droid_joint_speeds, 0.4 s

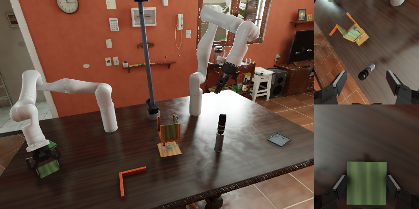R joints -100 76 -78 110 76 61 21, 349 -658 14, 22 11 -97, 43 -90 0, 85. L joints -25 10 -19 97 -22 77 147, 424 257 331, 0 -43 -90, -71 64 -30, 85. Camera 1140 -254 665, -87 22 -43, 27 96 -5

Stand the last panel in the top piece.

[-0.01, 0.00, 0.00, 0.02, 0.02, -0.02, -0.01, 0.07, 0.00, 0.00, 0.00, 0.00, 0.00, 0.00, 0.00, 0.00]
